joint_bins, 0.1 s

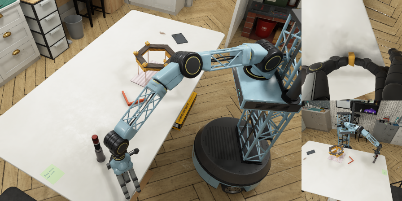R joints -26 75 30 51 -30 60 -75, 760 570 16, -3 5 -100, -59 81 5, 11, tips 0 -20 158, 30 110 168, 0 15 160, -30 113 166. Torso joints 505. Base. Camera 569 1095 1154, 6 -68 -73, -100 -10 0

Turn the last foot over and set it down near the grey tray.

133 124 131 137 126 126 132 0 128 128 128 128 128 128 128 128 128 128 128 128 132 128 128 128
